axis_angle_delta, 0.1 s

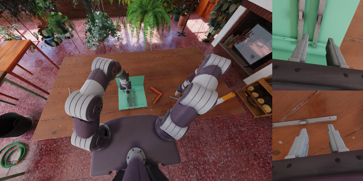R 339 -446 850, 0 1 -100, 42 91 1, 44. L 434 29 849, 0 0 -100, -1 100 0, 40. Base. Camera 9 -10 1590, 49 -6 -87, -12 -99 0

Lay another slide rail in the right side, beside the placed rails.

right position: -0.4 -0.7 -0.7; rotation: -0.02 0.00 1.00 21.5
left rotation: -0.70 0.69 0.18 0.1
base: 0.0 0.0 0.0
